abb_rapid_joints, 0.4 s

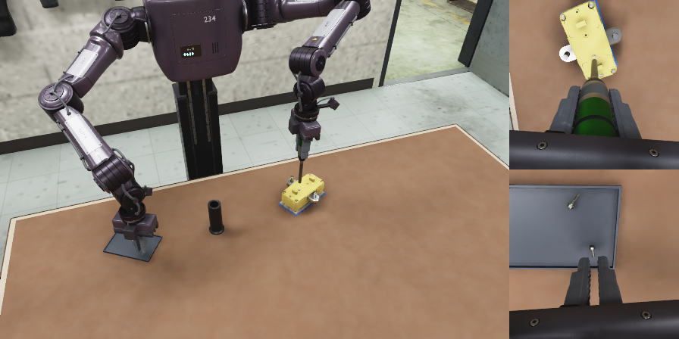R joints 61 44 -77 71 -73 -20 139, 539 -302 796, 6 -3 -100, 46 89 0, 8. L joints 112 45 -119 105 -72 12 58, 476 214 977, 0 -3 -100, 100 0 0, 29. Torso joints 759. Base. Camera 1359 -214 1736, -72 23 -65, 31 95 -1
T_ROB_R: MoveAbsJ [60.9,44.5,-76.8,71.1,-72.7,-19.7,138.6], vmax, fine, tool0;
T_ROB_R: g_MoveTo 8.0;
T_ROB_L: MoveAbsJ [112.1,45.2,-118.5,105.2,-72.3,12.2,58.2], vmax, fine, tool0;
T_ROB_L: g_MoveTo 29.4;
Set_torso [758.7];
Set_base [0.0,0.0,0.0];

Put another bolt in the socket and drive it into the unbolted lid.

T_ROB_R: MoveAbsJ [60.6,44.0,-77.2,69.9,-71.7,-19.5,136.7], vmax, fine, tool0;
T_ROB_R: g_MoveTo 11.0;
T_ROB_L: MoveAbsJ [112.2,45.3,-118.5,105.2,-72.4,12.2,58.2], vmax, fine, tool0;
T_ROB_L: g_MoveTo 0.0;
Set_base [0.0,0.1,0.0];
